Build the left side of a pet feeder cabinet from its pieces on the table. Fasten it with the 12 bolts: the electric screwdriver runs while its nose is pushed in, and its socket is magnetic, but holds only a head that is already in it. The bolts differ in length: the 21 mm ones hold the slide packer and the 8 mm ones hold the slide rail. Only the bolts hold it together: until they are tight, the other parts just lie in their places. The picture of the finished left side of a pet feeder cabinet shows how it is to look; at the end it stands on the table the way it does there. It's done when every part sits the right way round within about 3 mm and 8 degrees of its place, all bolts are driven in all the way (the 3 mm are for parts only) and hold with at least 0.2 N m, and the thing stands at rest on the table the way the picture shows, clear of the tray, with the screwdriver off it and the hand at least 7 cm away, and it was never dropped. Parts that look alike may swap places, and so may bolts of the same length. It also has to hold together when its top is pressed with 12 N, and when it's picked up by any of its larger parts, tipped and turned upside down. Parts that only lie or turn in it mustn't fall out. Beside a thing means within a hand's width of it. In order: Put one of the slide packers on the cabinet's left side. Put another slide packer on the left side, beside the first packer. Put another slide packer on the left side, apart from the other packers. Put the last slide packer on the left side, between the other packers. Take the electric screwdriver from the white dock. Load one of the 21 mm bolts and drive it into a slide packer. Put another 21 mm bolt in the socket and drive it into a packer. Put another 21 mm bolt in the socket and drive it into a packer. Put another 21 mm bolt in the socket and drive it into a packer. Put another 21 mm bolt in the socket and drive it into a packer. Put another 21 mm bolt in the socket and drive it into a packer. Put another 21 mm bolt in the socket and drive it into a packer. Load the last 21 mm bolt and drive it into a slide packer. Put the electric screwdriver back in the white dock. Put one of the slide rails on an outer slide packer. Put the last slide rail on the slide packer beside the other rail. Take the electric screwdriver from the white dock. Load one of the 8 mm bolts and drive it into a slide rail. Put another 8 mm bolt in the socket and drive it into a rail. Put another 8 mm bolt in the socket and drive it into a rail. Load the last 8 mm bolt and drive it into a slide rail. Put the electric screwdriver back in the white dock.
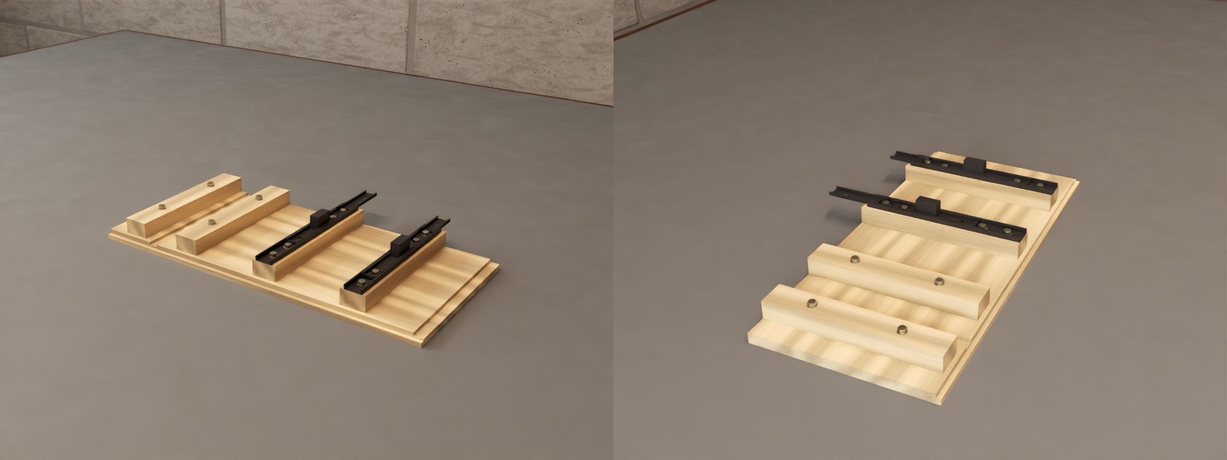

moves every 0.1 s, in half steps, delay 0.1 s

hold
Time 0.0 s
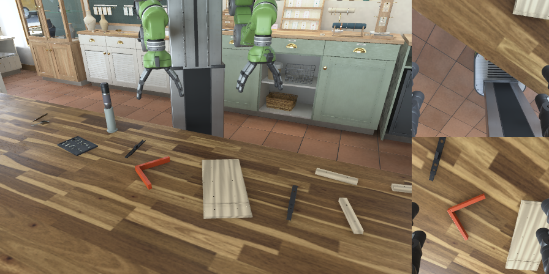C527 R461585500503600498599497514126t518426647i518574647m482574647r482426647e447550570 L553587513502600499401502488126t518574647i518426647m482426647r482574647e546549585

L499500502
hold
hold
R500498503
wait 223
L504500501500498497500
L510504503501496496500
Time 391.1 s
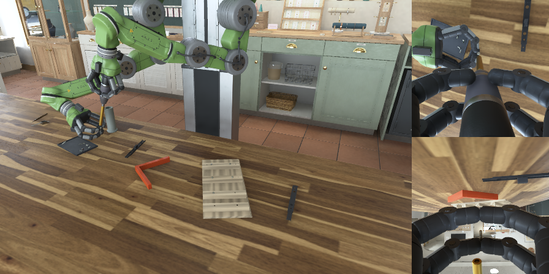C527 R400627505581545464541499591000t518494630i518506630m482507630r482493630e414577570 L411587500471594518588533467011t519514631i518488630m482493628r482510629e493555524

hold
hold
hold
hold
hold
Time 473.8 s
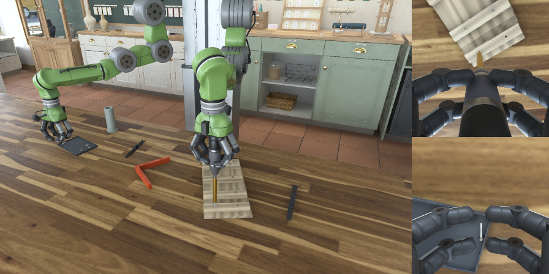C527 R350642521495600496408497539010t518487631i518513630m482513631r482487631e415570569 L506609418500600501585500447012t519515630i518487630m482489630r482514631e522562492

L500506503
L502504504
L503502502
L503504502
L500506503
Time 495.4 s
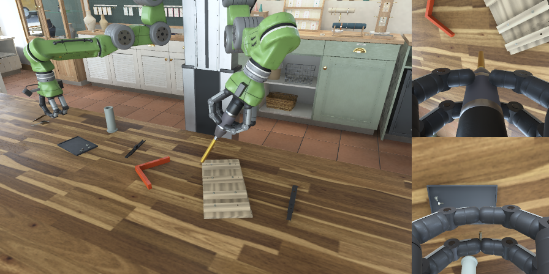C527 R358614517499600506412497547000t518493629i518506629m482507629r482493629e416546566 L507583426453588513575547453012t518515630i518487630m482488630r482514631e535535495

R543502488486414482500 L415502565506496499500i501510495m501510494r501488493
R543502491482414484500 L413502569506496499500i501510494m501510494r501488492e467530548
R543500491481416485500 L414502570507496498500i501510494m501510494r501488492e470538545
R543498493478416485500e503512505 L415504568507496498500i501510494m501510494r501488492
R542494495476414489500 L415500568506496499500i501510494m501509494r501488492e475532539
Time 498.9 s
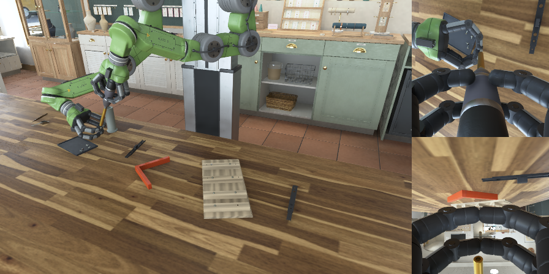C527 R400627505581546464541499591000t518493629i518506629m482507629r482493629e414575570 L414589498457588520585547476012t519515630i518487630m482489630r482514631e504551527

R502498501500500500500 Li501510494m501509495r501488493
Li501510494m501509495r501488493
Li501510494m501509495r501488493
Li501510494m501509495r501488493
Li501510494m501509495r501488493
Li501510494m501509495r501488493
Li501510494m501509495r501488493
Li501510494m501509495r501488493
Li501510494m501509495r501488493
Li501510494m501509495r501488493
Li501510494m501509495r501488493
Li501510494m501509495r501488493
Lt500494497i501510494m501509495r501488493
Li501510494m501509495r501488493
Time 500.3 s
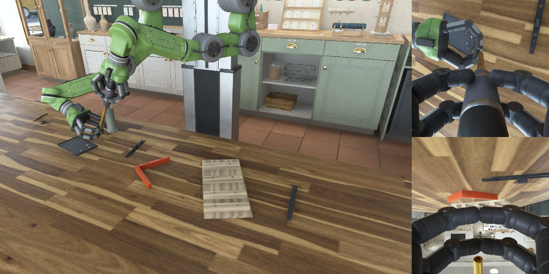C527 R400627505581546464541499591000t518493629i518506629m482507629r482493629e413575570 L414589498457588520585547476012t519515630i518487630m482489630r482514631e504551527

Li501510494m501509495r501488493
Li501510494m501509495r501488493
Li501510494m501509495r501488493
Li501510494m501509495r501488493
Li501510494m501509495r501488493
Li501510494m501509495r501488493
Li501510494m501509495r501488493
Li501510494m501509495r501488493
Li501511494m501509495r501488493
Li501511494m501509495r501488493
Li501511493m501509495r501488493
Li501511493m501509495r501488493
Li501511493m501509495r501488493
Li501511493m501509495r501488493
Li501511493m501509495r501488493
Li501511493m501509495r501488493
Li501511493m501509495r501488493
Li501511493m501509495r501488493
Li501511493m501509495r501488493
Li501511493m501509495r501488493
Li501511493m501509495r501488493
Li501511493m501509495r501488493
Li501511493m501509495r501488493
Li501511493m501509495r501488493
Li501511493m501509495r501488493
Li501511493m501509495r501488493
Li501511493m501509495r501488493
Li501511493m501508495r501488493
Li501511493m501508495r501488493
Li501511493m501508495r501488493
Li501511493m501508495r501488493
Li501511493m501508495r501488493
Li501511493m501508495r501488493
Li501511493m501508495r501488493
Li501511493m501508495r501488493
Li501511493m501508495r501488493
Li501511493m502508495r501488493
Li501511493m502508495r502488493
Li501511493m502508495r502488493
Li502511493m502508495r502488493
Li502511493m502508496r502488493
Li502511493m502508496r502488493
Li502511493m502508496r502488493
Li502511493m502508495r502488493
Li502511493m502508496r502488493
Li502511493m502508496r502488493
Li502511493m502508496r502488493
Li502511493m502508496r502488493
Li502511493m502508496r502488493
Li502511493m502508496r502488493
Li502511493m502508496r502488493
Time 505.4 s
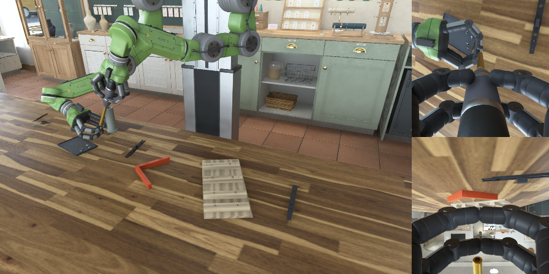C527 R400627505581546464541499591000t518493629i518506629m482507629r482493629e413575570 L414589498457588520585547476012t519515630i518487630m482489630r482514631e504551527

Li502511493m502508496r502488493
Li502511493m502508496r502488493
Li502511493m502508496r502488493
Li502511493m502508496r502488493
Li502511493m502508496r502488493
Li502511493m502508496r502488493
Li502511493m502508496r502488493
L504496501497506500500i502510493m502507496r502489493
L504494501493514502500t499495497i502510494m502507497r502489494e495512496
L506494499491520505500i502509494m502506497r502490495
L507494501491522505500t500496497i502509494m502506497r502490495
L506494499492516504500i502509494m502506496r502491494
L504496501i502508495m502506497r502491495
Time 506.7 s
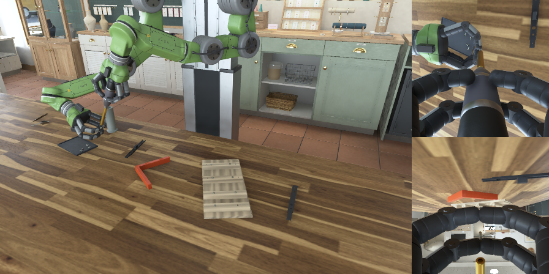C527 R400627505581546464541499591000t518493629i518506629m482507629r482493629e414576570 L415588498457588521579548461012t518515630i518487630m482489630r482514631e504553527

Li502508495m502505497r502491494
Li502508495m502505497r502491494
Li502508495m502505497r502491494
Li502508495m502505497r502491495
Li502508495m502505497r502491495
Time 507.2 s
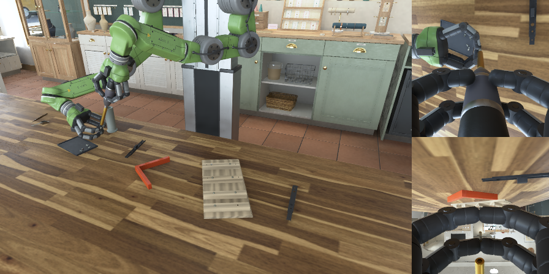C527 R400627505581546464541499591000t518493629i518506629m482507629r482493629e414575570 L415588498457588520578547460012t519515630i518487630m482489630r482514631e504553527

Li502508495m502505497r502491495
Li502508495m502505497r502491495
Li502508495m502505497r502491495
Li502508495m502505497r502491495
Li502508495m502505497r502491495
Li502508495m502505497r502491495
Li502508495m502505497r502491495
Li502508495m502505497r502491495
Li502508495m502505497r502491495
Li502508495m502505497r502491495
R503494500 Li502508495m502505497r502491495
R504490498 Li502508495m502505497r502491495
R507486498 Li502508495m502505497r502491495
R507486498 Li502508495m502505497r502491495
R507488498 Li502508495m502505497r502491495
R507488498 Li502508495m502505497r502491495
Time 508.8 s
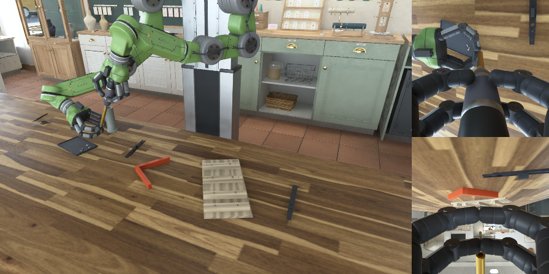C527 R400625505581546464541499591000t518493629i518506629m482507629r482493629e414575570 L415588498457588520578547460012t519515630i518487630m482489630r482514631e504553527

R507490498 Li502508495m502505497r502491495
R506492499 Li502508495m502505497r502491495
R504494501 Li502508495m502505497r502491495
R504494501 Lt500496498i502508495m502505497r502491495
Li502508496m502505498r502491495
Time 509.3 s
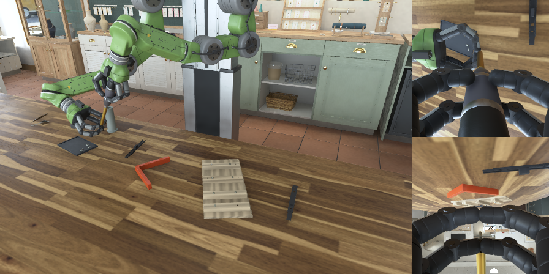C527 R401623504581546464541499591000t518493629i518506629m482507629r482493629e415574570 L415588498457588520578547460012t519515630i518487630m482489630r482514631e504553527

R503496502 Li502508496m502505498r502491495
Li502508496m502505498r502491495
R502496501 Li502508495m502505497r502490494
R503498500 Li502508495m502505497r502490494
Li502508495m502505497r502490494
R504498498 Li502508495m502505497r502490494
R504496498 Li502508495m502505497r502490494
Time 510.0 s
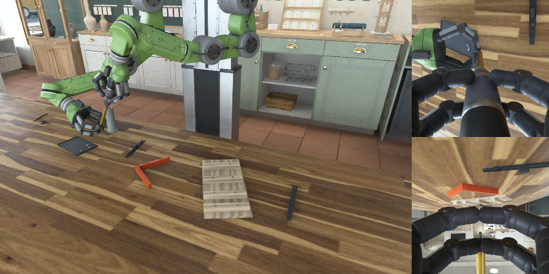C527 R401623504581545464541499591000t518493629i518506629m482507629r482493629e415574570 L415588498457588520578547460012t519515630i518487630m482489630r482514631e504553527

Li502508496m502505498r502490495
R504496501 Li502508496m502505498r502490495
R503496502 Li502508495m502505497r502490494
R503498502 Li502508495m502505497r502490494
R500502503 Li502508495m502505497r502490494
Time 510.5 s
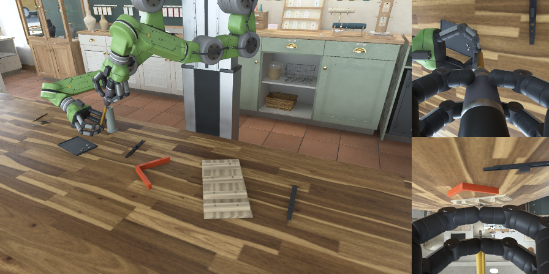C527 R401622504581546464541499591000t518493629i518506629m482507629r482493629e415574570 L415588498457588520578547460012t519515630i518487630m482489630r482514631e504553527

R499506504 Li502508495m502505497r502490494
R496510505 Li502508495m502505497r502490494
R496514505 Li502508495m502505497r502490494
R495516506 Li502508495m502505497r502490494
R495518506 Li502508495m502505497r502490494
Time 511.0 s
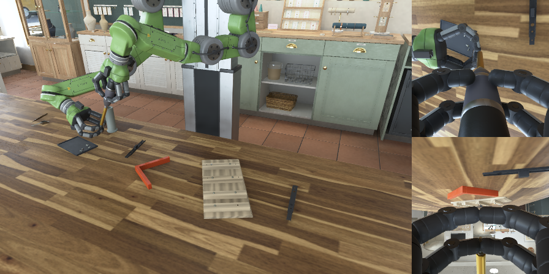C527 R400625504582545464541499591000t518493629i518506629m482507629r482493629e414575570 L415589498457588520578547460012t519515630i518487630m482489630r482514631e504553527

R495514506 Li502508495m502505497r502490494
R498508506t500503499m500496499 Li502508495m502505497r502490494
Ri500496499m500496499r500504499 Li502508495m502505497r502490494
Ri500496498m500496498 Li502508495m502505497r502490494
Ri500495498m500496498r500505498 Li502508495m502505497r502490494
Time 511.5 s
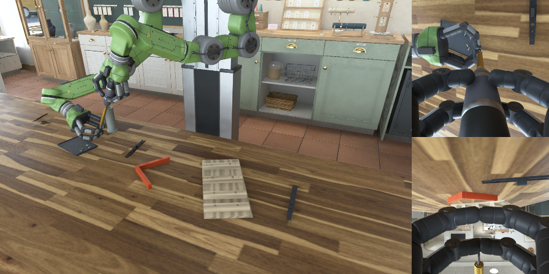C527 R399628506582545464541499591000t518494630i518506629m482505629r482494629e413576570 L415588498457588520578547460012t519515630i518487630m482489630r482514631e504553527

R503498502t500503499 Li502508495m502505497r502490494
Rt500503499 Li502508495m502505497r502490494
Rt500504498 Li502508495m502505497r502490494
Rm500495498 Li502508495m502505497r502490494
Li502508495m502505497r502490494
Rm500495497r500505497 Li502508495m502505497r502490494
Li502508495m502505497r502490494
R499494502508502503500t500502498i500497498m500497498r500503498 L507494498i502508495m502505497r502490494
R492486501517506508500t500501499i500499499m500499499r500502499 L514488496i502508495m502505497r502490494
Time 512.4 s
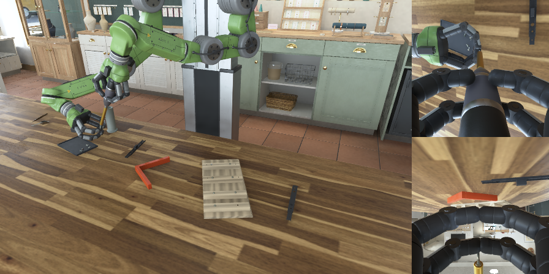C527 R399628506581546464541498591000t518494630i518506630m482505630r482494630e413576570 L415588498457588520578547460012t519515630i518487630m482489630r482514631e504553527

R483476502530514514500t500494501i500506501m500507501r500494501 L527486485498502499500i502508495m502505497r502490494e503508492
R476468501545524520500t500487502i500513501m500514501r500487501 L544486474497502495500i502508495m502505497r502490494e504516488
R470462502554532525500t500486501i500514501m500515501r500486501 L562494457495500493500i502508495m502505497r502490494e511518486
R467456500557538527500t500491499m500510500r500490500 L574500449496500492500i502508495m502505497r502490494
R466456501555542531500t500496499 L579508445496502492500i502508495m502505497r502490494
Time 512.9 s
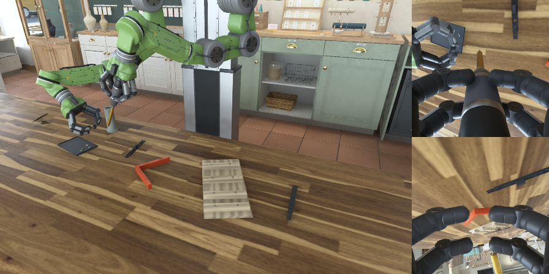C527 R392622506566569470560476577021t518481632i518518631m482518631r482482631e417571570 L425587490460590518579544458012t519515630i518487630m482489630r482514631e506555525

R464458500552544534500t500499499 L577508444495502491500i502508495m502505497r502490494
R463460501548548536500 L577506444495502491500i502508495m502505497r502490494e518502486
R463460501544550538500 L576506446495502491500i502508495m502505497r502490494
R466462501539552538500 L576508446495502491500i502508495m502505497r502490494e515508484
R467462500535552540500 L578508447495502491500i502508495m502505497r502490494
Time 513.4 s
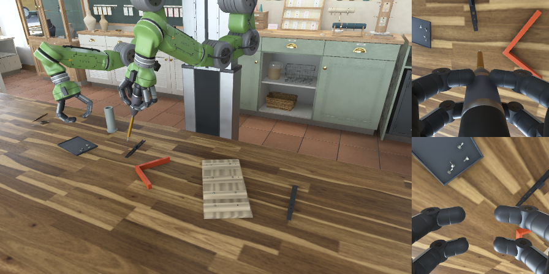C527 R380611508526596487594478526026t518479630i518521631m482521631r482479630e422564567 L446590474468593515582536455012t519515630i518487630m482489630r482514631e513556522

R473468502526544535500 L578508447495502491500i502508495m502505497r502490494
R480474502516532528500 L576506446495500491500i502508495m502505497r502490494
R490486503509520517500 L575506447495500491500i502508495m502505497r502490494
L574506449495502491500i502508495m503505497r502490494
R502498501502502501500 L575506447493502489500i502508495m503505497r502490494
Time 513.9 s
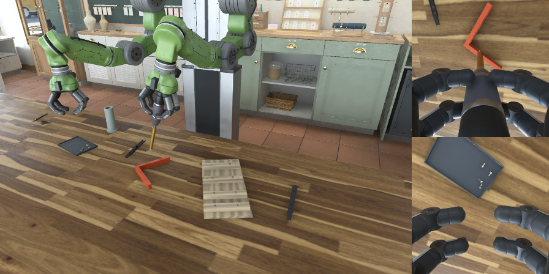C527 R375606508503600497600497499026t518479630i518521631m482521631r482479630e424562565 L466592460475596511583528452012t519515630i518487630m482489630r482514631e517556517

L573506446493502489500i502508495m503505497r502490494
R502498501 L573506446495502491500i502508495m503505497r502490494
L575508447495502491500i502508495m503505497r502490494e512494472
L575508447495500491500i503508495m503505497r503490494e513490474
L575510447495500491500i503508495m503505497r503490494
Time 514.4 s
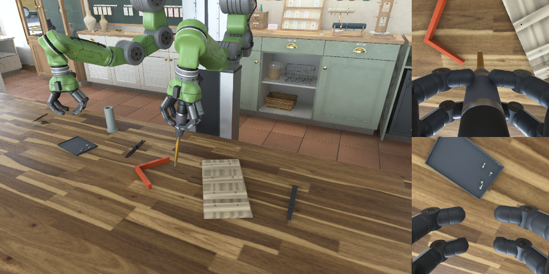C527 R375606508504600498600496499026t518479630i518521631m482521631r482479630e424562565 L485595445483598508585519450012t519514630i518487630m482489630r482514631e521555511

L575510447495502491500i503508495m503505497r503490494e514494470
L574508449493502489500i503508495m503505497r503490494
L574508449493502489500i503508495m503505497r503490494
L575508447492500491500i503508495m503505497r503490494
L575508447493502492500i503508495m503505497r503490494
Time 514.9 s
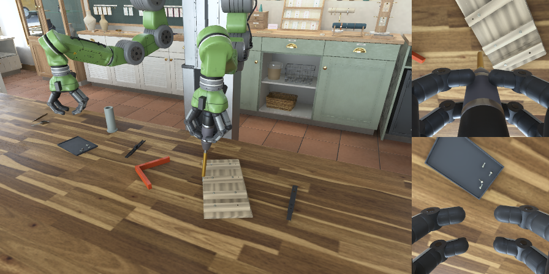C527 R375606508504600497600496499026t518479630i518521631m482521631r482479630e424561565 L505599431491599504585510448012t519514630i518487630m482489630r482514631e525555503

L575508447495502491500i503508495m503505497r503490494
L570510451495502491500i503508495m503505497r503490494
L560510456493500492500i503508495m503505497r503490494
L544512471495500493500i503508495m503505497r503490494
L525512484i503508495m503505497r503490494
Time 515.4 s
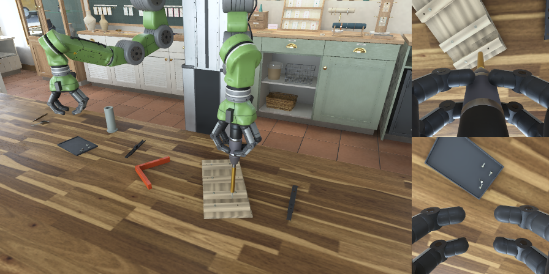C527 R375606508504600498600496499026t518479630i518521631m482521631r482479630e424561565 L521602419497600501585504447012t519514630i518487630m482489630r482514631e528555495

L509510495497500498500i503508495m503505497r503490494
L500506500i503508495m503505497r503490494
Li503508495m503505497r503490494
Li503508495m503505497r503491494
L500496503i503508495m503505497r503491494
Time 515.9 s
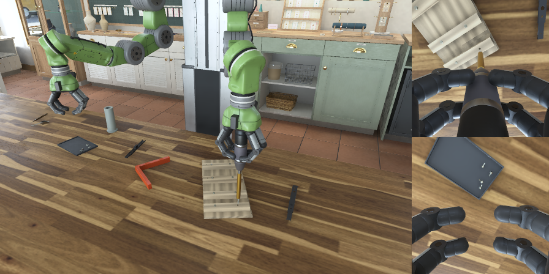C527 R375606508504600498600496499026t518479630i518521631m482521631r482479630e424561565 L523605418498600500585502447012t519514630i518487630m482489630r482514631e529557494

Li503508495m503505497r503491494
Li503508495m503505497r503491494
Li503508495m503505497r503491494
Li503508495m503505497r503491494
Li503508495m503505497r503491494
Li503508495m503505497r503491494
Li503508496m503505498r503491495
Li503508496m503505498r503491495
Li503508496m503505498r503491495
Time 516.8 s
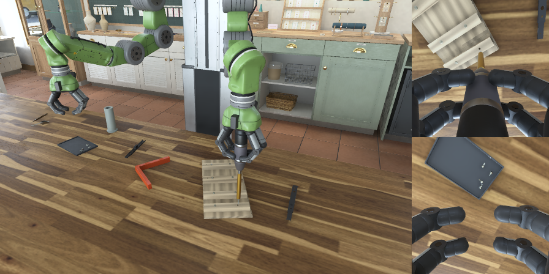C527 R375606508504600498600496499026t518479630i518521631m482521631r482479630e424561565 L523605418498600500585502447011t519514630i518487630m482489630r482514630e529557494

Li503508495m503505497r503491495
Li503508495m503505497r503491495
Li503508495m503505497r503491495
L499498504i503508495m503505497r503491495
L498498506i503508495m503505497r503491495
